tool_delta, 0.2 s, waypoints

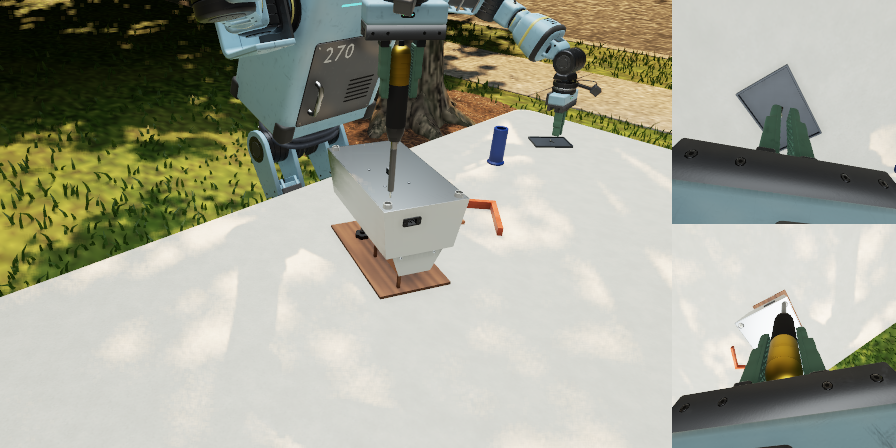R 94 228 784, 0 100 1, -99 0 -11, 31. L 683 578 1564, 4 100 -4, -66 0 -75, 9. Base. Camera 620, 1 51 86, 100 -1 0

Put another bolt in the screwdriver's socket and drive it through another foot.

R498500501500500500469 L500500500500500500501 B500500500
